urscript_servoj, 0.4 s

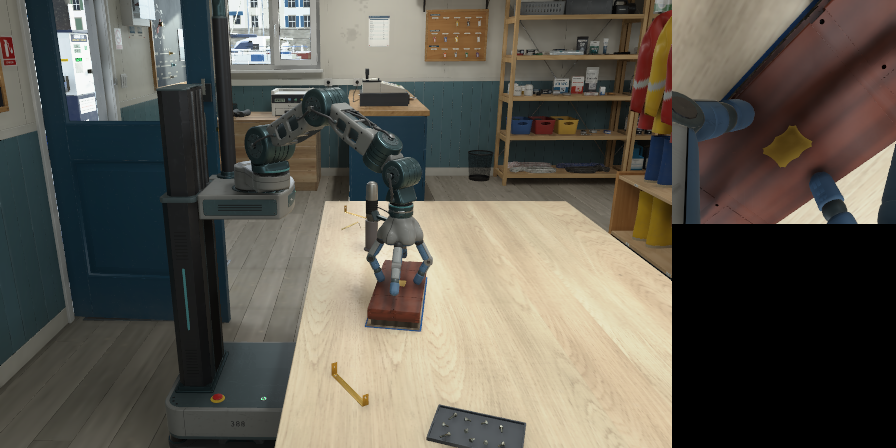R joints 64 -21 55 70 0 55 -34, 487 -487 823, 0 0 -100, 99 -17 0, 70, tips 0 -44 158, 124 0 138, 0 44 157, -124 0 138. Torso joints 589. Base. Camera 370 -1819 1374, -3 95 -30, 100 3 -1
servoj([1.1235, -0.3664, 0.9594, 1.2289, 0.0065, 0.9524, -0.5924])
rq_move(144)
set_thumb([0.000, -0.044, 0.158])
set_index([0.124, 0.000, 0.138])
set_middle([0.000, 0.044, 0.157])
set_ring([-0.124, 0.000, 0.138])
set_torso([0.589])
set_base([0.000, 0.000, 0.0000])

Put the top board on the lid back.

servoj([1.1234, -0.3661, 0.9506, 1.2311, 0.0066, 0.9590, -0.5926])
rq_move(67)
set_thumb([0.000, -0.068, 0.157])
set_middle([0.000, 0.072, 0.157])
set_base([0.000, 0.000, -0.0002])
